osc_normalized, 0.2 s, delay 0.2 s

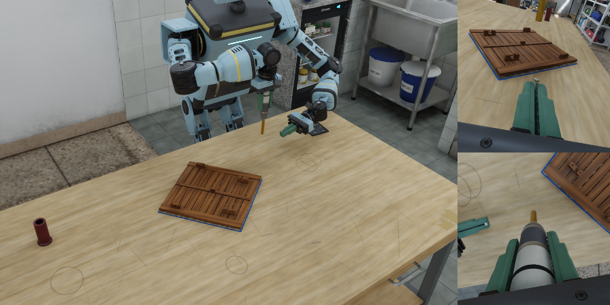R 441 -111 298, 0 0 -100, 2 -100 0, 31. L 429 14 123, 4 -98 -21, -100 -4 -1, 2. Base. Camera 1628 -1096 1143, -67 47 -57, 56 83 3

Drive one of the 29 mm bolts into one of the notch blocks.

[-0.001, 0.067, -0.019, 0.000, 0.000, 0.000, 0.97, 0.025, -0.146, 0.003, -0.035, 0.010, 0.009, 1.00, 0.000, 0.000, 0.000]
